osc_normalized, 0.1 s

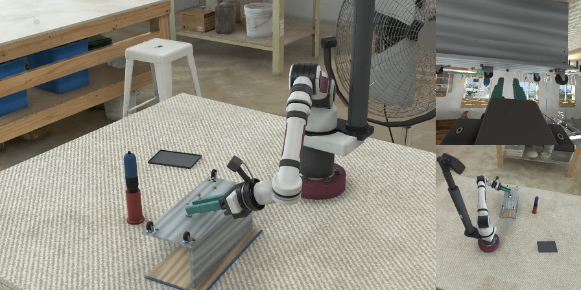R 506 -27 158, 17 -90 -39, 98 18 1, 20. Camera 1475 824 887, -71 -57 -41, -61 79 -3

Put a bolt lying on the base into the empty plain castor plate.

[0.001, -0.006, -0.013, 0.000, 0.000, 0.000, 0.50]
